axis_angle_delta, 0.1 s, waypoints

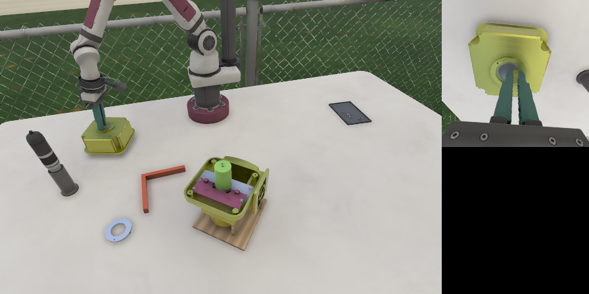R 125 -377 94, -6 -16 -98, 96 -30 -1, 7. Camera 866 -125 561, -74 15 -65, 22 97 -4

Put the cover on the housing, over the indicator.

position: 3.9 3.4 3.4; rotation: 0.05 0.11 0.99 15.5; gripper: 0.0
